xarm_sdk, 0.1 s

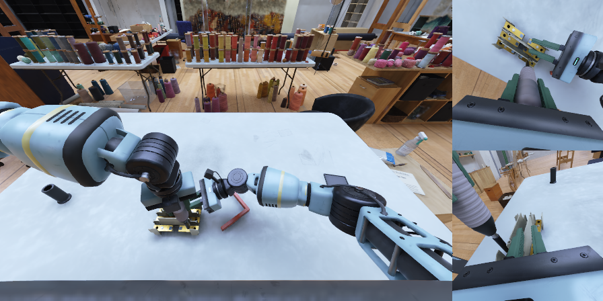R 411 144 93, -25 91 -33, 97 26 0, 17. L 352 130 195, 0 1 -100, 32 -95 -1, 36. Base. Head 0 45. Camera 171 0 603, 71 0 -71, 0 -100 0
right.set_servo_cartesian([411.2, 144.0, 92.9, -179.7, -70.8, 104.8])
right.set_gripper_position(128)
left.set_servo_cartesian([352.3, 129.7, 195.0, -179.3, -0.5, 18.8])
left.set_gripper_position(278)
base.move(0.0, 0.0, 0.0)
head.move(0.0, 45.1)

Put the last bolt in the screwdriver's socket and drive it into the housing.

right.set_servo_cartesian([411.4, 143.3, 89.0, -180.0, -70.2, 105.1])
left.set_servo_cartesian([352.6, 127.9, 195.0, -179.5, -0.2, 18.8])
left.set_gripper_position(2)
base.move(0.0, 0.1, 0.0)
head.move(-0.1, 45.1)
